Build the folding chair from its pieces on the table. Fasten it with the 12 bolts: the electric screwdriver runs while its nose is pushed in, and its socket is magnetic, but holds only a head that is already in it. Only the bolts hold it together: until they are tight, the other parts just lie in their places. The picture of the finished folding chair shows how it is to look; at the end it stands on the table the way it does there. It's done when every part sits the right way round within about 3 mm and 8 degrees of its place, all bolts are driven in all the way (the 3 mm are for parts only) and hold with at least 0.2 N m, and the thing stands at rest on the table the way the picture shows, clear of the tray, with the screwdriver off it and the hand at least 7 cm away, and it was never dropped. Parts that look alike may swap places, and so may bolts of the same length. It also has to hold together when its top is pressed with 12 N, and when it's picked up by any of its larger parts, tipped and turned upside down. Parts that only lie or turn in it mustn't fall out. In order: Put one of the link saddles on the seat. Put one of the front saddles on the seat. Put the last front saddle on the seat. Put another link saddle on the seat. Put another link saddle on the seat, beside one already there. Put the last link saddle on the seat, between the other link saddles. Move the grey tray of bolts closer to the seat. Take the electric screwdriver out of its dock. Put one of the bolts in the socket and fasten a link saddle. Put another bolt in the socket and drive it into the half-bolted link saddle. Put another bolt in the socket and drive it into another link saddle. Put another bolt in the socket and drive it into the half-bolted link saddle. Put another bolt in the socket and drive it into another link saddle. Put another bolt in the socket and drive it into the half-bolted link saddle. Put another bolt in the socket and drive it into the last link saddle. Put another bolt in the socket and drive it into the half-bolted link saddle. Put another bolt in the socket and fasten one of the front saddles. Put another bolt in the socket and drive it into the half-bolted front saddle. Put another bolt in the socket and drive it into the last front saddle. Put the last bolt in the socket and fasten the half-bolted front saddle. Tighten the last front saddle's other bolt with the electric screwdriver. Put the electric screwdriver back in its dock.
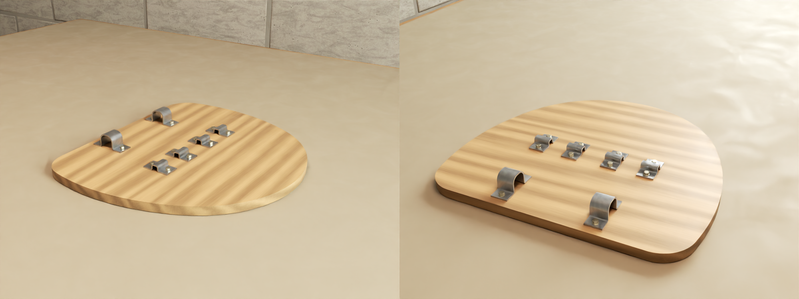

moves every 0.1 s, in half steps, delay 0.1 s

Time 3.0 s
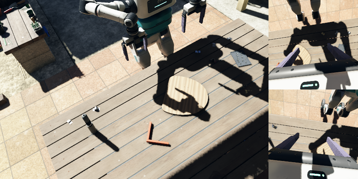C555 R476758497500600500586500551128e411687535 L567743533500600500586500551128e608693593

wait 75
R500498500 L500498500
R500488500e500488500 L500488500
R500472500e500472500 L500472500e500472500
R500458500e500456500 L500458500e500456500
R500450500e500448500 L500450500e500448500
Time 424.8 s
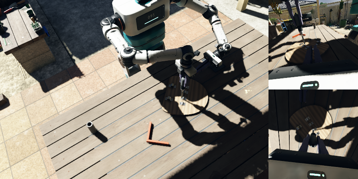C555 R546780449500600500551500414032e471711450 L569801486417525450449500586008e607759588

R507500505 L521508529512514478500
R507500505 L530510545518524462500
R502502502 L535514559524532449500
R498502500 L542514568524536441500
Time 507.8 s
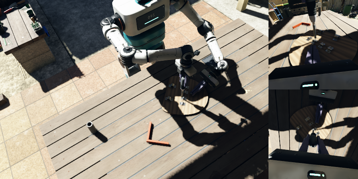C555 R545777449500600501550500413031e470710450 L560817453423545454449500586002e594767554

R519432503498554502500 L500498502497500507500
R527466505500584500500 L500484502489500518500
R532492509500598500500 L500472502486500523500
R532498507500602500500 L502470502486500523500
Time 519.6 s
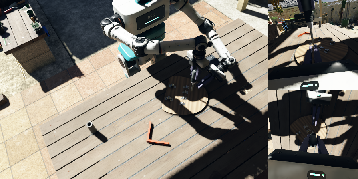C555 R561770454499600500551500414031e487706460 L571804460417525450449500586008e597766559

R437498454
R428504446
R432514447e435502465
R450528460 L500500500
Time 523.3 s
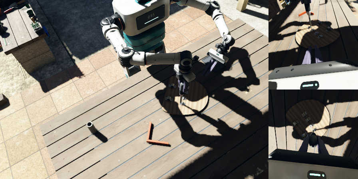C555 R543780440500600500551500414031e468710449 L586806483447568449431500572012e612750591

R499500494 L557512604552470462503
R503500495 L557508606555470464500
R504500497 L556504610557470466500
R504500499 L554502610560470469500
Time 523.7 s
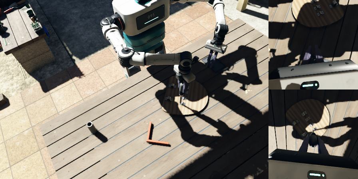C555 R542780439499600500551501414031e468710449 L598808505482594472416500554015e615737599

R504500501 L549504607560470473500
R503500504 L542512600557474478500
R499498504 L531524582546480484506
R496498503 L514534544525488494500
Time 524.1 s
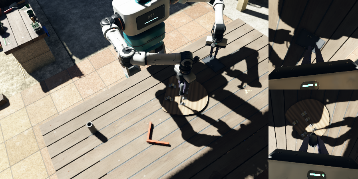C555 R543780439499600500551500414031e469710449 L610809528505599511406500534015e616737595

R496496501 L500534514510496498500
R496498499 L496520501
R498498498 L498506498500502500506
R501498496 L500500500500500500496
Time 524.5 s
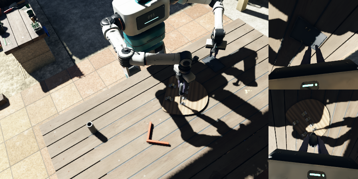C555 R542780439500600500551500414031e468710449 L611816534507597523404500529022e615740592

hold
R504500497
R504500499
R505498503
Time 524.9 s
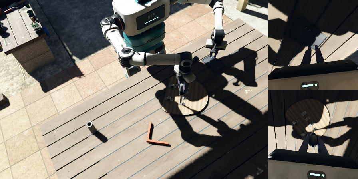C555 R542780439500600500551500414031e468711449 L611816534507597523404500529018e615740592

hold
R499498504
R496498503
R496496501
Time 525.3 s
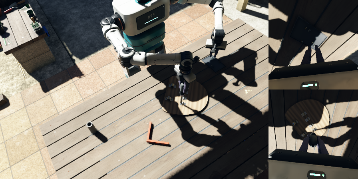C555 R543780439500600500551500414031e469711449 L611816534507597523404500529018e615740592

R496496499
R498498498
hold
R500498498
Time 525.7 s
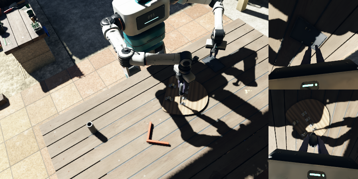C555 R542780439500600500551500414031e468710449 L611816534507597523404500529018e615740592

R502498498
R502500500
hold
hold
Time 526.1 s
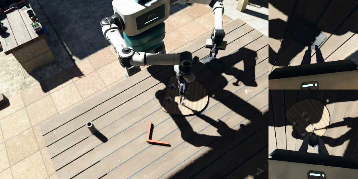C555 R542780439500600500551501414031e468711449 L611816534507597523404500529018e615740592

hold
R500500498
hold
hold
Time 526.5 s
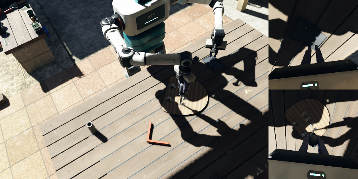C555 R543780439500600500551500414031e468711449 L611816534507597523404500529018e615740592

hold
hold
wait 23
L500504498508500499500
R498500498 L499510494519500495500
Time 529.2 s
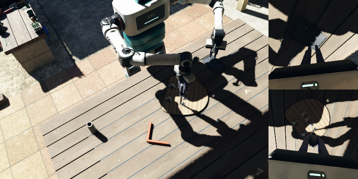C555 R543780439500600500551500414031e468711449 L611816534507597524404500529018e615740592

L499512492527498491500
R498502498 L497512494531498491500
R500502500 L497510496527498493500e492514432
R504500499 L498510498517500495500
